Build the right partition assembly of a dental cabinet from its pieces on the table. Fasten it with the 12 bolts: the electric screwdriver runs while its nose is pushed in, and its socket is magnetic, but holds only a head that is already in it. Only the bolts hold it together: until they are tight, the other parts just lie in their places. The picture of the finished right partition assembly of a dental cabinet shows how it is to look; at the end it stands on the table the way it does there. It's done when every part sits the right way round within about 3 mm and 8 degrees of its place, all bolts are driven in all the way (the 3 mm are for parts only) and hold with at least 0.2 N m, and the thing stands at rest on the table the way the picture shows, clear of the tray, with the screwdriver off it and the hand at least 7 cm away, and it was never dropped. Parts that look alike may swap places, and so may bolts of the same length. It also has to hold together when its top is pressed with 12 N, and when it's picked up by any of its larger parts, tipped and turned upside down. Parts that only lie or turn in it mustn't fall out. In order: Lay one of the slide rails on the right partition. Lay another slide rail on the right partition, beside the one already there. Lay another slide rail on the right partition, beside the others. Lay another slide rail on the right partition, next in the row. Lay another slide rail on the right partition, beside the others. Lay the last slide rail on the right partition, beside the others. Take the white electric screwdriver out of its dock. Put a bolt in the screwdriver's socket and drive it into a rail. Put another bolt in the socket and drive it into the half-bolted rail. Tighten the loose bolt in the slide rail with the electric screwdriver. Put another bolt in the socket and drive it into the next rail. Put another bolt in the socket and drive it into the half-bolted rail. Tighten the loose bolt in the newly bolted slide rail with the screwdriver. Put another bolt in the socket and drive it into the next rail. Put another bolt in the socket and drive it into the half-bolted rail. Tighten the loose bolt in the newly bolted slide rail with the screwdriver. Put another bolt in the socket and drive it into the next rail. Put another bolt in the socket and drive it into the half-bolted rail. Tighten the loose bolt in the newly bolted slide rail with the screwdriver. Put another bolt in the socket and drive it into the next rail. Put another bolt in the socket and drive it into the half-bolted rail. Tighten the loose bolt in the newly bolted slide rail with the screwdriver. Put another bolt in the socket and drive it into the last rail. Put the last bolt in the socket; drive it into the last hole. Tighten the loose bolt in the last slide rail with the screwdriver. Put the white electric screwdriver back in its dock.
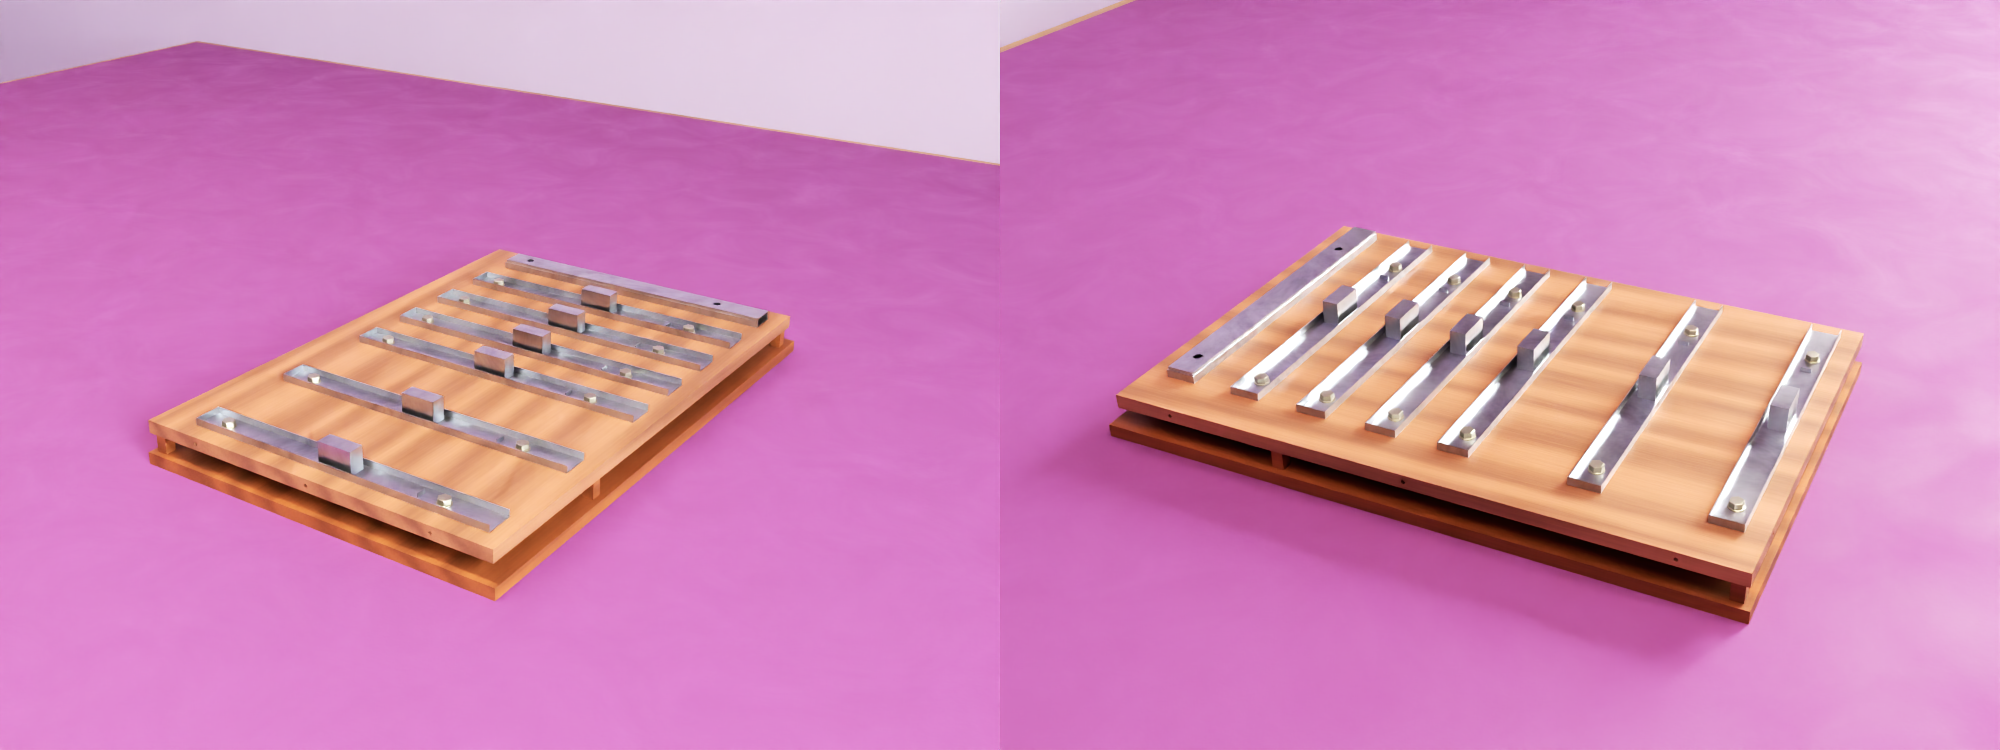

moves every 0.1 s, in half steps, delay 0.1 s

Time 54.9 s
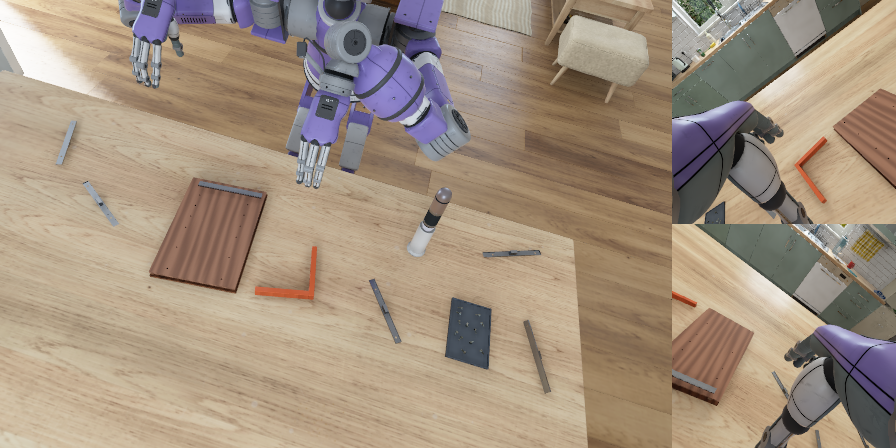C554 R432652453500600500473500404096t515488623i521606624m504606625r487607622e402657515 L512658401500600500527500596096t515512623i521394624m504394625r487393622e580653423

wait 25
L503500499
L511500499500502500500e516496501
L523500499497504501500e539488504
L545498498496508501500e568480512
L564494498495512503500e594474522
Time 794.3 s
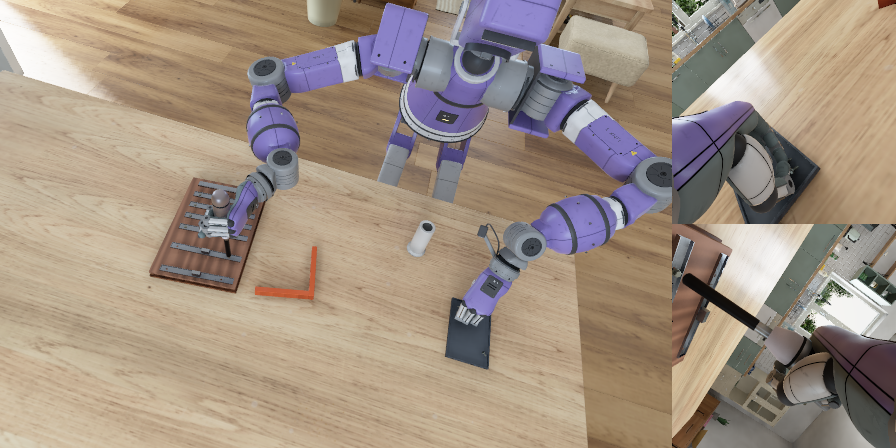C554 R455686376402505482519505402000t535564602i520538568m506537567r491533562e485677482 L607727355497600496559505580000t518459606i519448607m507457573r490460565e690652398

L494502492m500500497r500500497
L492502491m500500497r500500497
L491502489m500500497
L491502489m500500497r500499497
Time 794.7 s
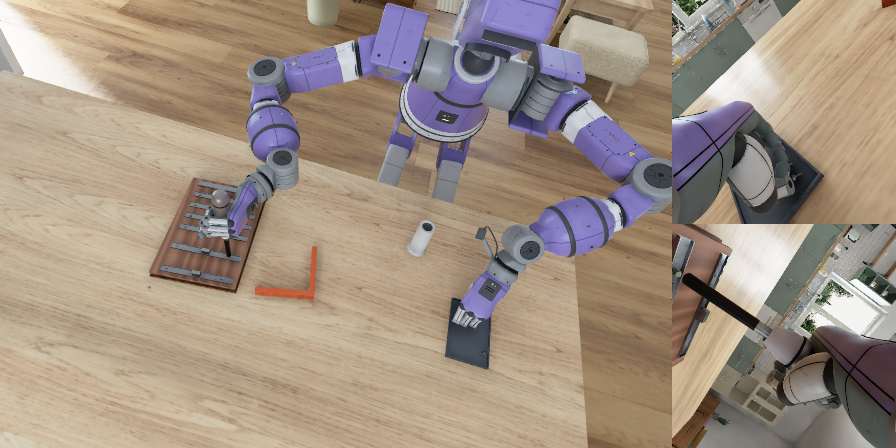C554 R455686376402505482519505402000t535564602i520538568m506537567r491533562e485677482 L605727353497600496559505580000t517459606i520449607m507457569r490460562e688653397

Rm500507492 L492502487
L492502487m500499498
L491502489r500499499
L494498492
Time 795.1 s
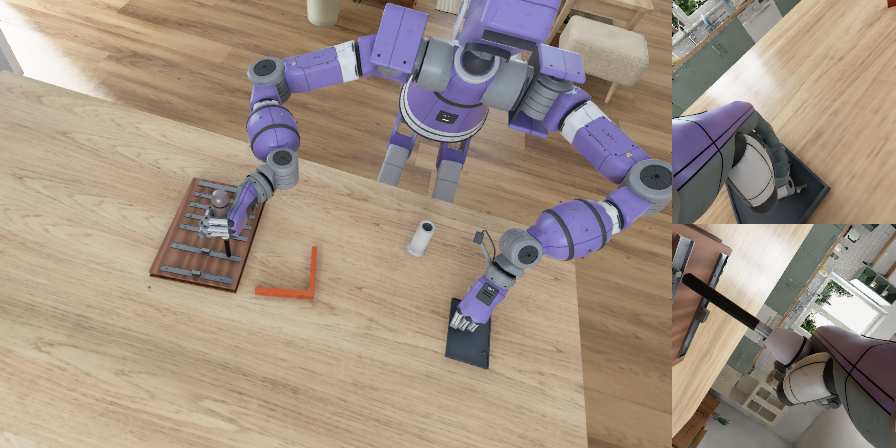C554 R455686376402505482519505402000t535564602i520538568m506537567r491533562e485677482 L603727350497600496559505580000t517459606i520449607m507456567r490459560e686653396

Ri502508489 L499492497e496488499
Rm499508492 L506484494t501499499i500501499m500501501r500500501
L513480487t500502500i499497500m500501505r500501504
L518482483t500505500i499493500m500501507r500501506
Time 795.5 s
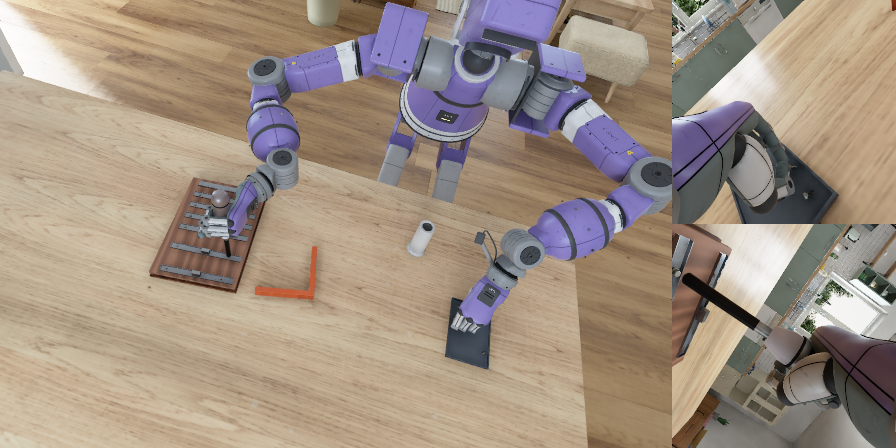C554 R455686376402505482519505402000t535564602i520538568m505537568r491533562e485677482 L604724348497600496559505580000t518460606i519448608m507456568r490459560e686650396

Ri501508489 L521484482
L515490486m500500502r500500503
R500498500501500498500 Lm500500502
hold
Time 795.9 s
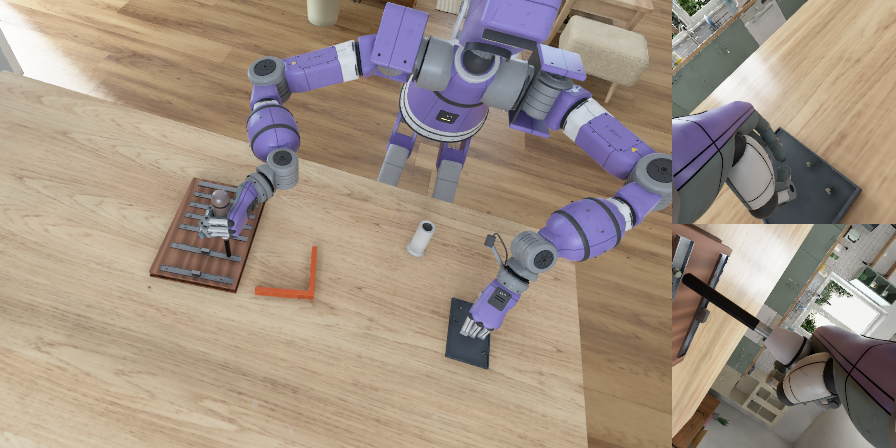C554 R455686376402505482519505402000t535564602i520538568m505537568r491533562e485677482 L607722346497600496559505580000t517464606i519442608m507457574r490459565e688649397

Rm500507492
hold
hold
hold
hold
hold
Rm501507492
Rr500509493
Ri500508489
hold
hold
Rm500507492
hold
Ri501508489
Rr499508493
hold
Rm499507492
hold
hold
hold
hold
Rm500507492
hold
Rr499508493
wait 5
Rm501507492
hold
Ri502508489
hold
Rm500507492
Ri501508489
hold
L495500503501508496500t500495500i500505500
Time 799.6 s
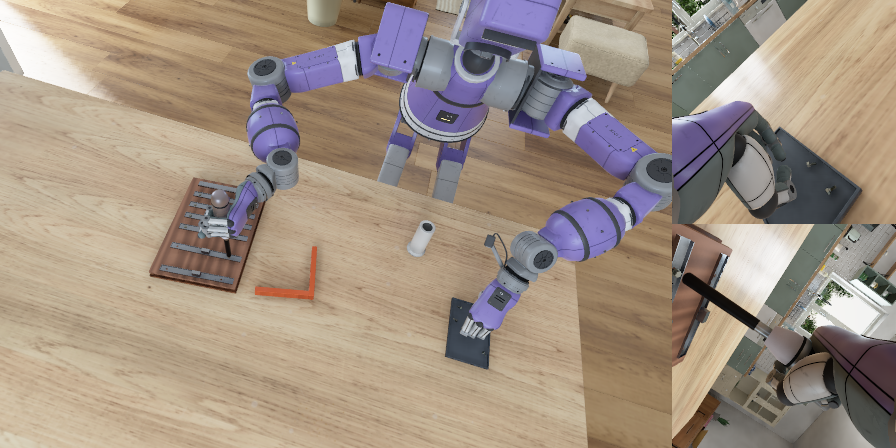C554 R455686376402505482519505402000t535564602i520538568m506537568r491533562e485677482 L607722346497600496559505580000t517465606i519441608m507457575r490459566e687649397

L485504506507522485500
L477510507512534477500
L470514507514540475500t500497500i500504500
Rm499507492 L474514508515536480500t500497500
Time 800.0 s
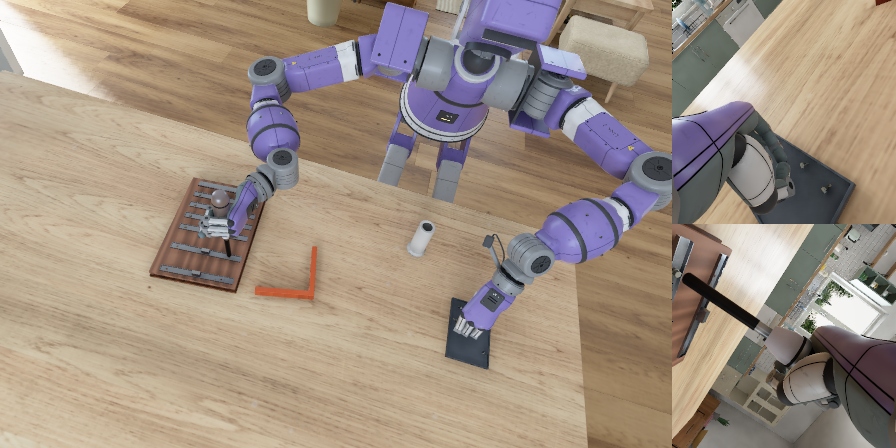C554 R455686376402505482519505402000t535564602i520538568m506537568r491533562e485677482 L604724347509600501573493568000t517460606i519446608m507457575r490459566e678645393

L485512506511522487500t500501499i500501499
L495512503504508493500t501497498i501504498m500500498r500500499
L501508503501502496500m500500497r500500497
L505504504m500500497
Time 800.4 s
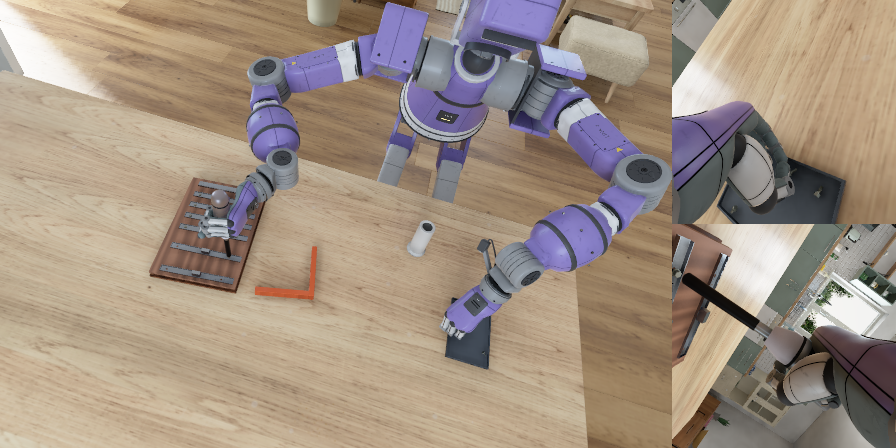C554 R455686376402505482519505402000t535564602i520538568m505537568r491533562e485677482 L602727348518598506580482557000t518460606i519448608m507457574r490459565e673646391

L507502504m500500497r500500497
Ri500508489 L510500508m500500497r500500497
Rm500507492 L514500509501500503500m500500497e513492504
L516500509501502503500m500500497r500499498
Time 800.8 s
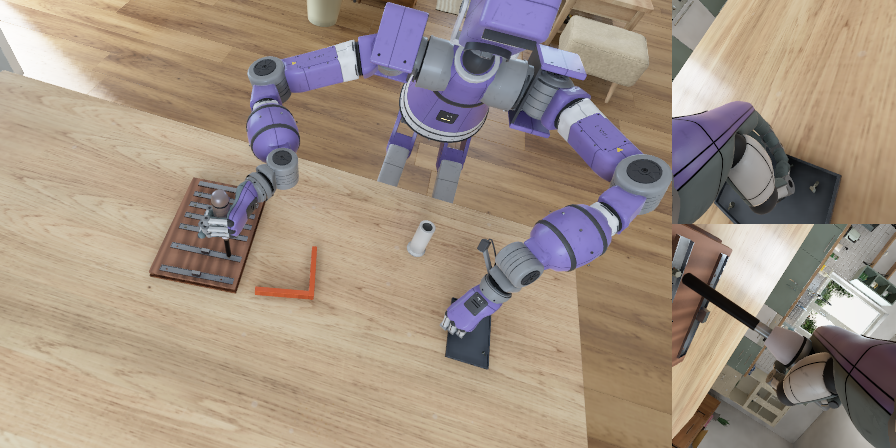C554 R455686376402505482519505402000t535564602i520538568m505537568r491533562e485677482 L603727350518598506580482557000t518459606i519448608m507457570r490459561e676646392

L514500509r500499498
Ri501508489 L512500508m500499498
L512500508499500502500
L510498508499500504500
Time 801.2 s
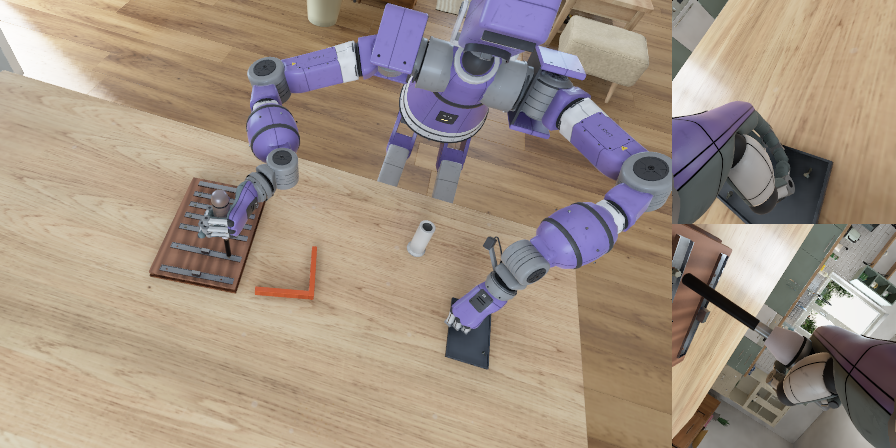C554 R455686376402505482519505402000t535564602i520538568m505537568r491533562e485677482 L606727351517598506581482556000t518459606i519448608m507456567r490458559e679645393

L507494504
Rm501507492r499508492 L504488495497502508500
L504484482494502517500t500500499i500499499m500501503r500501503
L507484473490500524500t500504500i499495500m499500506r500501505
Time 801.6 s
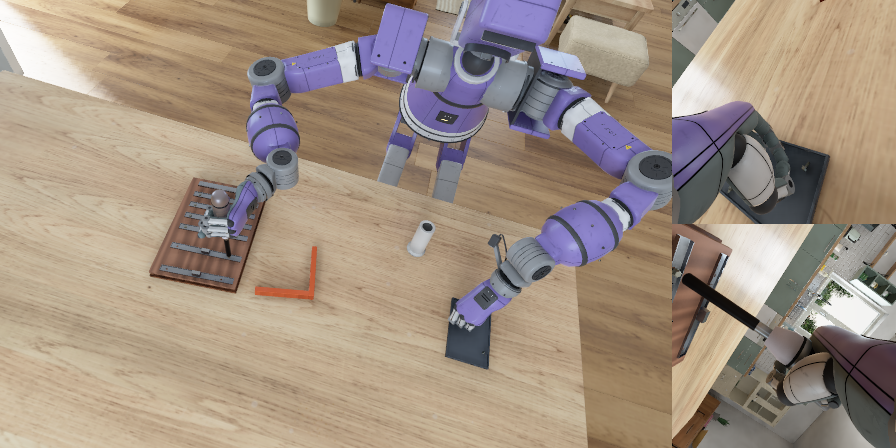C554 R455686376402505482519505402000t535564602i520538568m506537568r491533562e485677482 L607725351512599504582487555000t518459606i519448608m507456567r490458559e683646395

L506484468489500526500t500505500i499493500m499500506r500501507
L502488475491502520500m500500502
L500494487494502511500m500500502
Lm500500502
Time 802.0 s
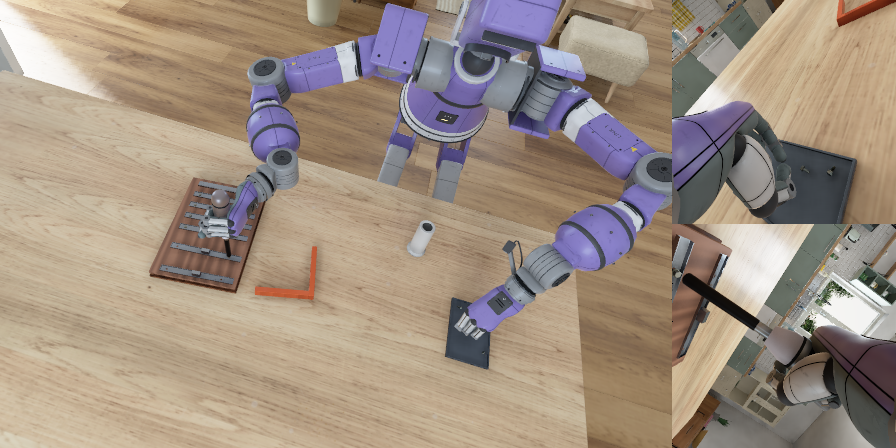C554 R455686376402505482519505402000t535564602i520538568m506537568r491533562e485677482 L607722345496600498583504555000t518464606i519442608m506456572r490460566e688649397

Rm500507492
Rr499509493 Lm500500501
Ri502508489
hold
hold
hold
Ri501508489m499507491
hold
hold
hold
Rm500507492
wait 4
Rr500509493
hold
Ri500508489
L500500500500508500500
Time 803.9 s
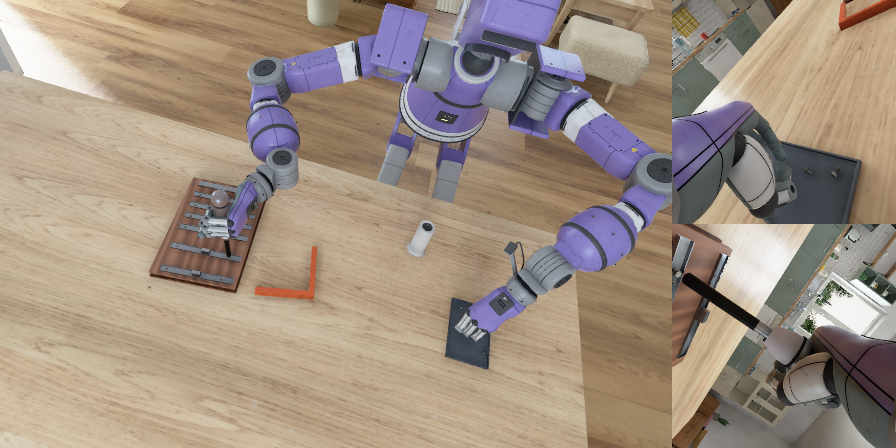C554 R455686376402505482519505402000t535564602i520538568m505536567r491533562e485677482 L607722345496600497583505555001t518465606i518441608m506456574r490459566e688649397

L499500502499518502500
L500504506501532503500
L501506509501546503500
Ri501508489 L499506508501554504500
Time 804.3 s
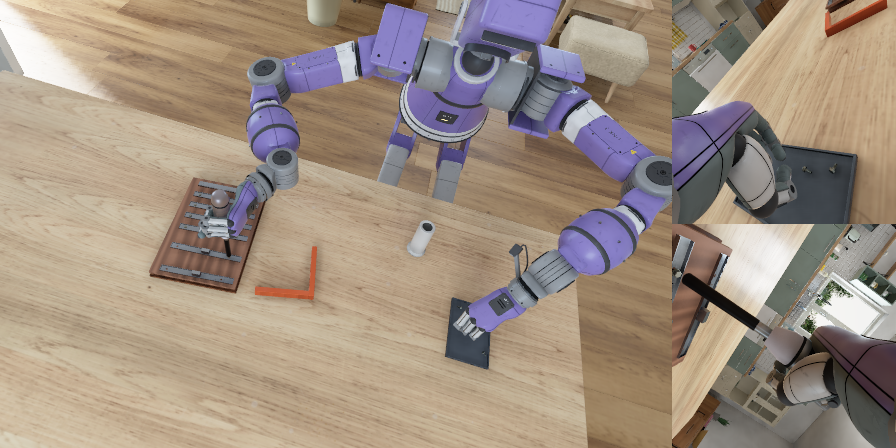C554 R455686376402505482519505402000t535564602i520538568m505537567r491533562e485677482 L607723346494600498592506539001t518464606i518441608m506456574r490459566e689655397

Rr499508493 L499506508500556506500
L499506510500556506500e474532489
Rm501507492 L499506510499556504500
L497504509499558504500
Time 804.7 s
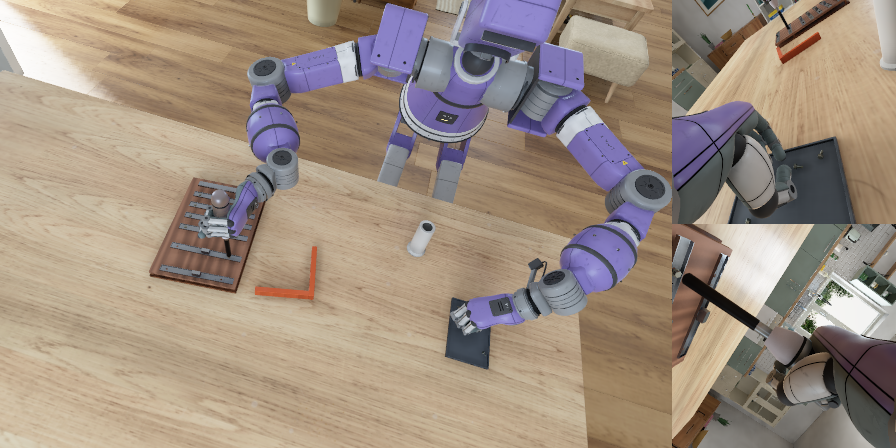C554 R455686376402505482519505402000t535564602i520538568m505536567r491533562e485677482 L607724348490599502599510499001t518464606i518441608m506456574r490459566e684662395

L495506509501556504500
L497508508501552504500
L499508508499548504500
L498508506499532502500
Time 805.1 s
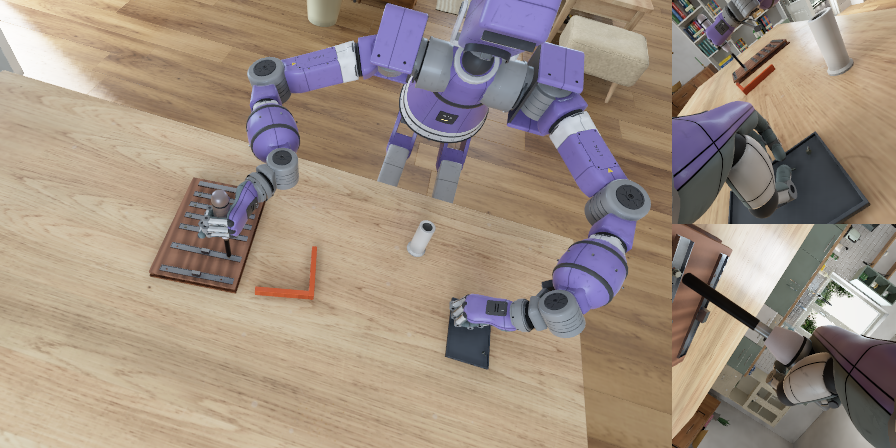C554 R455686376402505482519505402000t535564602i520538568m506537567r491533562e485677482 L606725350488599506591514460001t518464606i518441608m506456574r490459566e673667392

Rm500507492 L499510502500516500500
L500508500
hold
hold
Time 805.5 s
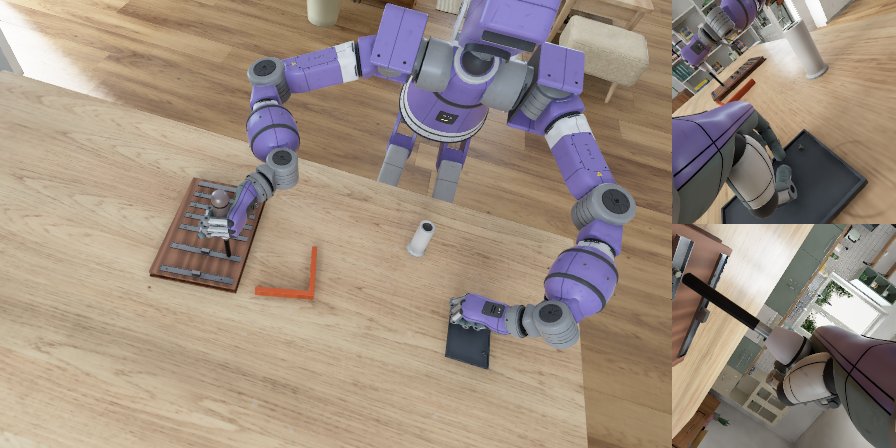C554 R455686376402505482519505402000t535564602i520538568m506537567r491533562e485677482 L606727351488599507586514450001t518464606i518441608m506456574r490459566e669668391

Rm499507492r499508493
hold
Ri502508489
L500502500
L500506500
Ri501508489 L500508500
hold
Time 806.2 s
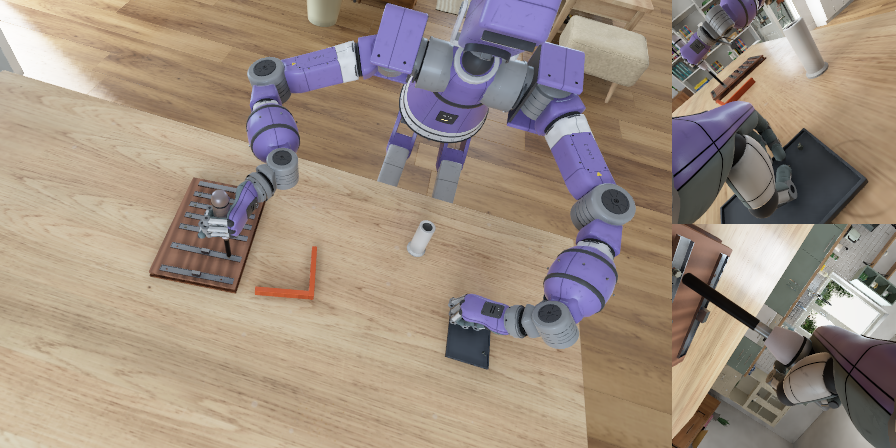C554 R455686376402505482519505402000t535564602i520538568m505537567r491533562e485677482 L606727351488599507586514450001t518464606i518441608m506456574r490459566e669668391

L501504503
hold
Rm500508493 L502504501e498494499
L500504500
